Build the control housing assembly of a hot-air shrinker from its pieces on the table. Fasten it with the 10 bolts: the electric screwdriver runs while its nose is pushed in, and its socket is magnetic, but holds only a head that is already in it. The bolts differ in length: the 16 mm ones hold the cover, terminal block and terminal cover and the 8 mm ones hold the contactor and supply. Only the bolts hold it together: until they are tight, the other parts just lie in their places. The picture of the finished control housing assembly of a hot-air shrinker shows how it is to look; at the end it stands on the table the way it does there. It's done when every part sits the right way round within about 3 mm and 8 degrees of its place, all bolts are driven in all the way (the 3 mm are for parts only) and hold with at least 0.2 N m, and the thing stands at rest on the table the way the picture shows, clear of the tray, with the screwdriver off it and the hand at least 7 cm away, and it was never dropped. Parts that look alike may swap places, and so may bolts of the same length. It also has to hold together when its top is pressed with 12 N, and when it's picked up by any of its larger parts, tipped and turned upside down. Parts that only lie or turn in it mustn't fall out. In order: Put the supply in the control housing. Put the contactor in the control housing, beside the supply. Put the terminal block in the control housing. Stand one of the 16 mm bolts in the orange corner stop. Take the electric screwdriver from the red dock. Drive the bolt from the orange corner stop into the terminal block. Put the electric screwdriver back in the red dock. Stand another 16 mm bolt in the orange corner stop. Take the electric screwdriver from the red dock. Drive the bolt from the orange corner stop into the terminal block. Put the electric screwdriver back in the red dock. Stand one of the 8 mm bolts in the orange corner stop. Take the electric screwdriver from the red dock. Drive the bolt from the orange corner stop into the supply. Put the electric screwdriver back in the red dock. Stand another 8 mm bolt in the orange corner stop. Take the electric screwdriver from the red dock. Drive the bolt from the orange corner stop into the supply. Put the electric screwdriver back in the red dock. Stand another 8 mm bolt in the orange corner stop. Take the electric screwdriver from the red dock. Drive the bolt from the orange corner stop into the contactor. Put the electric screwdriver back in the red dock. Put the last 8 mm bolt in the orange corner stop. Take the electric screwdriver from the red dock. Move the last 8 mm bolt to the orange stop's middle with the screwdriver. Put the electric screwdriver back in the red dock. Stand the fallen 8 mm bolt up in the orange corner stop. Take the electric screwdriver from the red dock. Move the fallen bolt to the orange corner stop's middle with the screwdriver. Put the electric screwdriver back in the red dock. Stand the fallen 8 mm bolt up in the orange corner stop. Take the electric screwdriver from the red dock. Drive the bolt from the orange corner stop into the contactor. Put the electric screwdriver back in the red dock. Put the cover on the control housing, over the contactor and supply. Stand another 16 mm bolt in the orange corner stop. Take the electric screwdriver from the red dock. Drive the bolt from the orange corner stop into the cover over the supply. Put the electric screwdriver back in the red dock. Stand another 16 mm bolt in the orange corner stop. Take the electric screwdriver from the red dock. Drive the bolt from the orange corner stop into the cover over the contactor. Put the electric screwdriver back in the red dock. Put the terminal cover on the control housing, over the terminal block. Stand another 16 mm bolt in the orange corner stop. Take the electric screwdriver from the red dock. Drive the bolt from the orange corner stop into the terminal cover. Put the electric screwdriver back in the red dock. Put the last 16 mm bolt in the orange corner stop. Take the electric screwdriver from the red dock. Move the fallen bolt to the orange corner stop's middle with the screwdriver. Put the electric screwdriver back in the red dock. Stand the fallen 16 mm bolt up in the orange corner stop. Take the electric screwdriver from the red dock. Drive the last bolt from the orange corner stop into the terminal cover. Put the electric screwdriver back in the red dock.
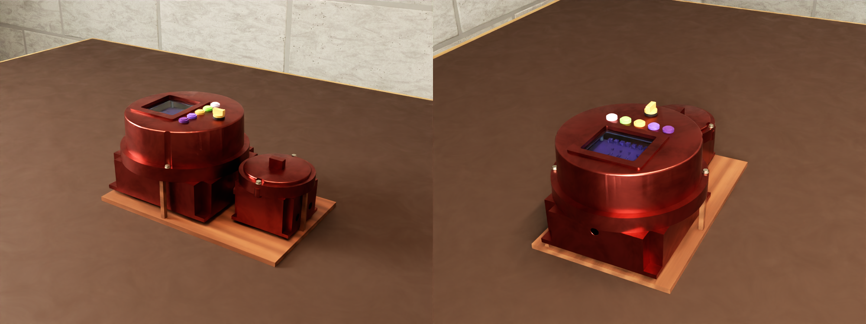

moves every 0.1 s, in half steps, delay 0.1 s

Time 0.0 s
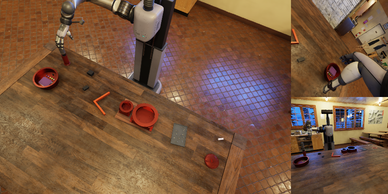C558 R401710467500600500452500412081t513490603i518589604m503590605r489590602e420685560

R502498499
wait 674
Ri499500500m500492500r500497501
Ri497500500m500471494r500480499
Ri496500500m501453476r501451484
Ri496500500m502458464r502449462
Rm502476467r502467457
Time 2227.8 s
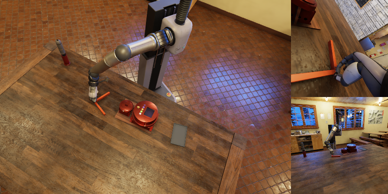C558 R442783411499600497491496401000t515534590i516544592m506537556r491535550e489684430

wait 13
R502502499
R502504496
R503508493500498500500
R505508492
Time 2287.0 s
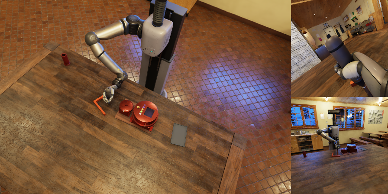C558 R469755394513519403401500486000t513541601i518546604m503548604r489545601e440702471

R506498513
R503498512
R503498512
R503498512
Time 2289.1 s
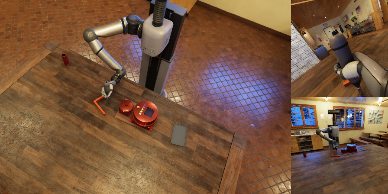C558 R466755402513519403401500486000t514540601i518546604m503548604r489544601e437701477

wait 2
R503494501
R501488502
R500482500
R498474501
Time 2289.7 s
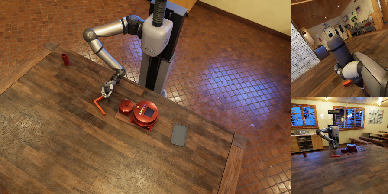C558 R466754402513519403401500486000t514540601i518546604m503548604r489544601e437700477

R499468498
R498464497
R499464494
R500468496
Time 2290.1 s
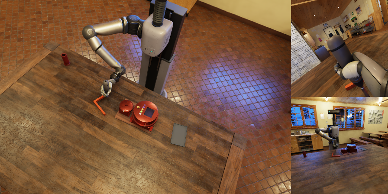C558 R465749402513519403401500486000t514540601i518546604m503548604r489544601e436697479

R501476497
R502486499
hold
hold
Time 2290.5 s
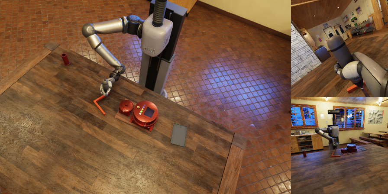C558 R465745401513519403401500486000t514540601i518546604m503548604r489544601e435695480

hold
hold
hold
hold
hold
hold
hold
hold
hold
hold
hold
R503496501
hold
hold
hold
hold
hold
hold
hold
hold
Rr500500501
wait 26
Ri499494498r501499499
hold
R503496501500498500500
R507496500500494500500i499493497
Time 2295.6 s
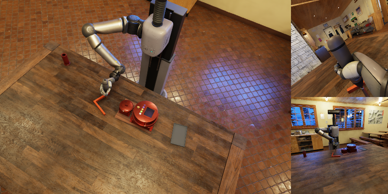C558 R465745401513519403401500486000t514540601i518547604m503548604r490544601e435694480

R512496497503488501500
R521494496503480501500
R529492494501472502500
R536492494500464500500
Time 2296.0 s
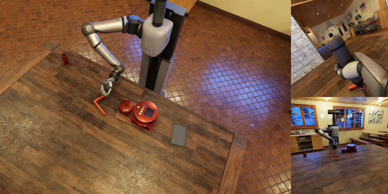C558 R467745400522519404402500478000t514540601i518547604m503548604r490544601e435693481

R541490494500460500500e492488521
R543490497502458499500
R545490500502456499500
R544492506501456502500
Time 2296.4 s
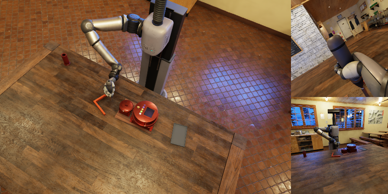C558 R475744399544519412411501455000t514540601i518547604m503548604r490544601e434691485

R542490511501456502500
R541488517501456502500e494492532
R540488520500456500500
R542488526502456499500
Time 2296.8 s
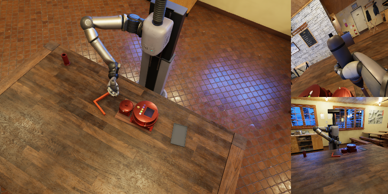C558 R483742402566519428426500432000t514540601i518547604m503548604r490544601e433689489

R542486530500456500500
R541488536501456502500
R536490539501456502500
R533492541501456502500
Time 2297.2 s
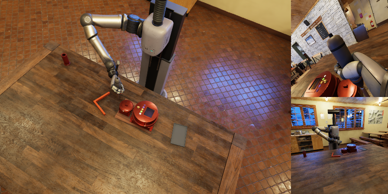C558 R491740408583518448447500415000t514540601i518547604m503548604r490544601e432688495

R529494543500456500500
R527492547500456500500
R524490551501456502500r500501500
R523490556501454502500
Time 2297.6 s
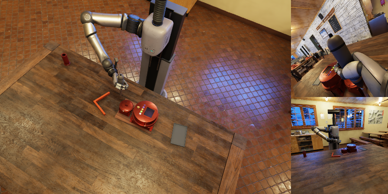C558 R496740416594518472471500404000t514540601i518547604m503548604r490544601e431688499

R519490561501454502500
R514492564502454499500
R509492567502454499500
R505492570502454499500
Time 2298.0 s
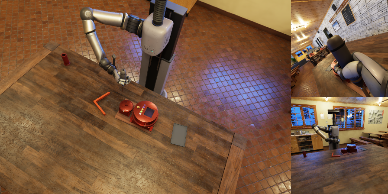C558 R499738428598518498498501400000t514540601i518547604m503548604r490545601e433680497

R501490570500454500500
R497488570500454500500
R493486572500454500500
R489486573500454500500
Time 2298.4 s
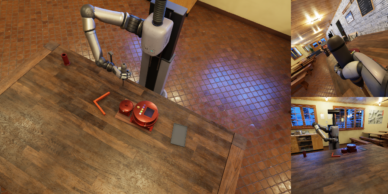C558 R499737441595518525526501403000t514540601i518547604m503548604r490545601e435673494

R484488573500454500500
R477490573500456500500
R473490573502454499500
R468490574502454499500
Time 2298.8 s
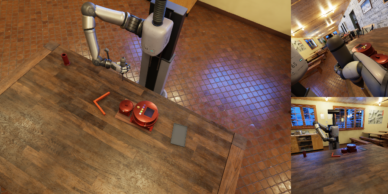C558 R495736455585518550550501414000t514540601i518547604m503548604r490545601e437669492

R465490573500454500500
R461490574500454500500e516484492
R455488572500454500500
R450488571500454500500
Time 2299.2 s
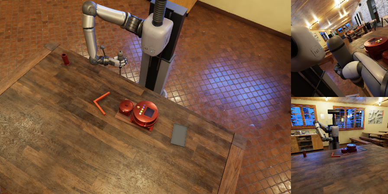C558 R488735469568518571572501431000t514540601i518547604m503548604r490545601e439666491

R444488570500456500500
R441490567502454499500
R436488563502454499500i499492497
R432488561501454497500
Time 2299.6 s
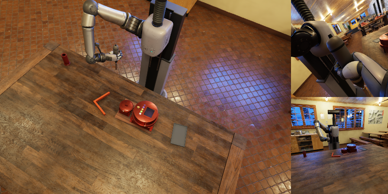C558 R477734483546518587588502453000t514540601i518547604m503548604r490545601e441664491

R430486558499456498500e507490493
R425486554499454498500
R421484547500454500500
R418486542500454500500
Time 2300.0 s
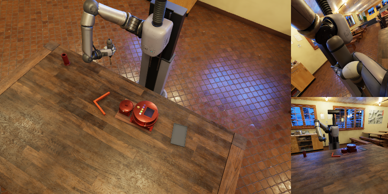C558 R463732493521518596598501478000t514540601i517547604m503548604r490545601e442663490

R415488538500456500500
R413488538502456499500e513490480
R412488536502454499500e526484458
R411486532502454499500e538480439
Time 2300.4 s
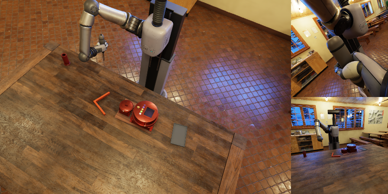C558 R447731501495518598600502505000t514540601i517547604m503548604r490545601e443662489

R412486524499454498500e535484446
R408486519499454498500
R406486516501454497500r500501500
R406486511502456499500
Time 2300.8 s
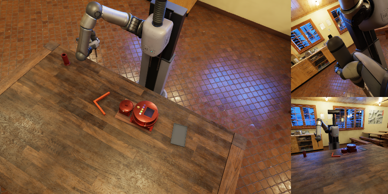C558 R429729506468518593595502532000t514540601i517547604m503548604r490545601e448660480

R406486509500456500500r499500500
R408486503500456500500
R408486500500454500500
R407488494502454499500r500499500
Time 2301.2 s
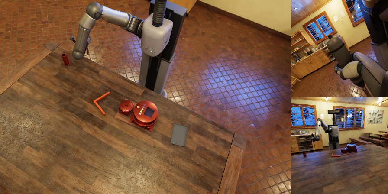C558 R411728507444517581583502556000t514540601i517547604m503548604r489545601e448660479

R405488488501454497500
R406488481501456497500e497504502
R408488477500456500500
R412488472500456500500
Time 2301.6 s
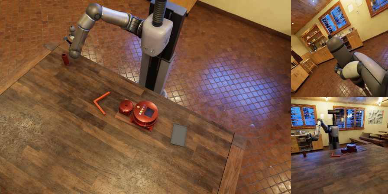C558 R393726505424517563564501577000t514540601i517547604m503548604r489545602e448661478

R417490469500456500500t505505499
R425490471502460499500
R436490473502464499500t505505498
R452492480499472498500
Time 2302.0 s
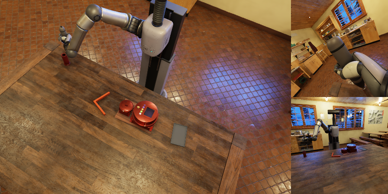C558 R377726500411517542543501590000t514539602i517547604m503548604r489545602e447662478

R467492485499480498500
hold
R496494498
hold
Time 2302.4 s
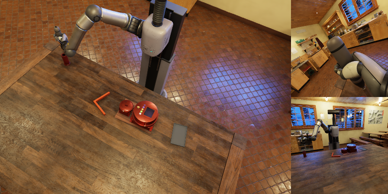C558 R371725497407518532533501595000t514540601i517547604m503548604r489545602e447662478

hold
hold
hold
hold
R503496501499500498500
hold
hold
hold
hold
Rr500500501
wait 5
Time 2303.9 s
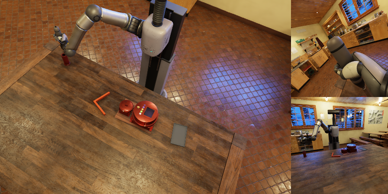C558 R371725497407518532532502595000t514539602i517546604m503548604r489545603e447662478

hold
hold
hold
hold
hold
hold
hold
hold
hold
hold
hold
hold
hold
hold
hold
hold
hold
hold
hold
hold
Rt505504499
hold
hold
Rt505505498
hold
hold
hold
hold
hold
hold
hold
hold
hold
hold
Rt505505499
hold
hold
hold
Rt505506498
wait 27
R497500502500500500500e493508507
R483508506500500504500
R473518510501500506500i500493497
R471526511501500506500
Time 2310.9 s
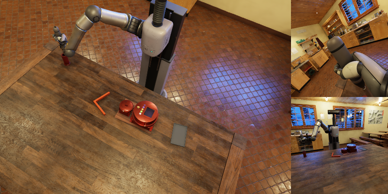C558 R369726497407516532532502595000t514539602i517546604m503548604r489545603e446664478

R480532505
R492538503
R500544500
R503548501e485542495
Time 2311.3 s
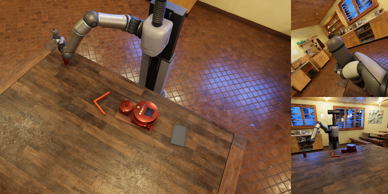C558 R365733499406514532532502595000t514539602i518546604m503548604r489545603e443671477

R503552501
R503554501
R504552500
R504546500
